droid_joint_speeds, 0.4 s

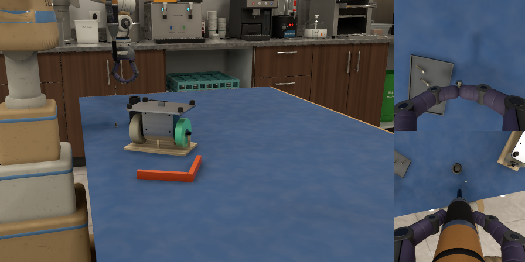R joints 140 1 -107 107 -58 42 -54, 295 -53 1118, 0 0 -100, -26 -96 0, 30, tips 0 -24 146, 0 23 146. L joints 86 31 -105 104 -73 -9 130, 360 226 855, 1 -2 -100, -85 53 -2, 0, tips 0 7 130, 0 -7 130. Torso joints 538. Base. Camera 155 -1482 1139, 27 92 -27, 96 -28 0

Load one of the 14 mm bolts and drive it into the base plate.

[0.01, 0.00, 0.00, -0.01, 0.00, 0.01, -0.01, 0.88, 0.000, 0.000, 0.000, 0.000, 0.000, 0.000, -0.15, 0.40, 0.18, 0.49, 0.58, -0.07, -0.03, 1.00, 0.000, 0.000, 0.000, 0.000, 0.000, 0.000, -0.004, 0.000, 0.000, 0.000]
